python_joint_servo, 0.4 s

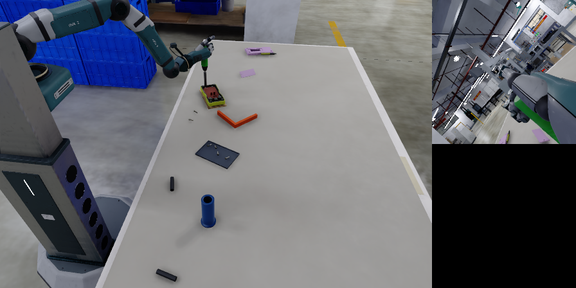R joints 44 75 78 -73 90, 624 -503 992, 98 -12 13, -13 -99 9, 0, tips 67 94 79, 22 42 76, 5 41 74. Torso joints 710. Base. Camera -722 -729 1551, 74 10 -66, 13 -99 0
arm.servo_j([0.774, 1.317, 1.369, -1.273, 1.575])
arm.gripper.move(0.000)
arm.move_thumb(0.067, 0.094, 0.079)
arm.move_index(0.022, 0.042, 0.076)
arm.move_middle(0.005, 0.041, 0.074)
torso.move(0.710)
base.move(0.000, 0.000, 0.000)

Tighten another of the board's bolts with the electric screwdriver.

arm.servo_j([0.773, 1.339, 1.349, -1.276, 1.578])
arm.move_thumb(0.064, 0.096, 0.079)
arm.move_index(0.022, 0.043, 0.070)
arm.move_middle(0.005, 0.043, 0.067)
